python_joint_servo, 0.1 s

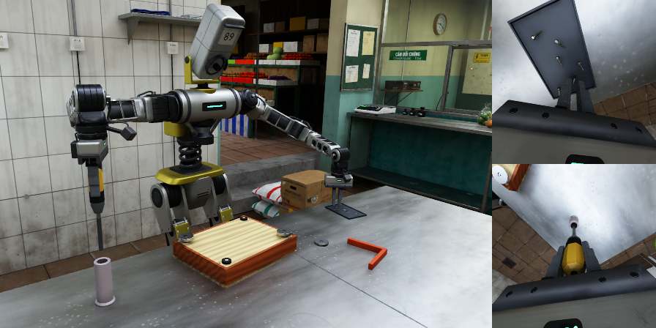R joints 95 77 -80 62 -96 104 -72, 404 -602 299, 0 0 -100, 83 -56 0, 31. L joints 31 58 -43 84 -116 80 -33, 424 410 26, 0 1 -100, -75 -66 0, 12. Torso joints 437. Base. Camera 1262 -963 587, -69 68 -25, 70 71 2
right.servo_j([1.662, 1.337, -1.399, 1.075, -1.679, 1.810, -1.249])
right.gripper.move(0.031)
left.servo_j([0.538, 1.018, -0.755, 1.463, -2.029, 1.399, -0.574])
left.gripper.move(0.012)
torso.move(0.437)
base.move(0.000, 0.000, 0.000)

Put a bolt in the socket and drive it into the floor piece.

right.servo_j([1.664, 1.337, -1.398, 1.076, -1.679, 1.813, -1.247])
right.gripper.move(0.000)
left.servo_j([0.534, 1.004, -0.764, 1.435, -2.038, 1.376, -0.606])
